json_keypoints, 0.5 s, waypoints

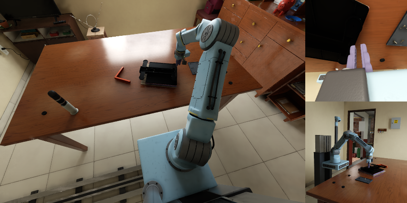R 640 -181 91, 2 -2 -100, 19 -98 3, 11. Base. Camera 7 168 659, 52 -13 -84, -24 -97 0
{"arm": {"points": [637.2, -177.9, 211.3, 636.7, -165.8, 90.9, 642.4, -195.8, 91.8]}, "base": [0.0, 0.0, 0.000]}

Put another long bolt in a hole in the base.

{"arm": {"points": [674.2, -206.8, 199.0, 619.6, -228.2, 93.1, 637.7, -252.8, 93.2]}, "base": [0.0, 0.1, 0.000]}
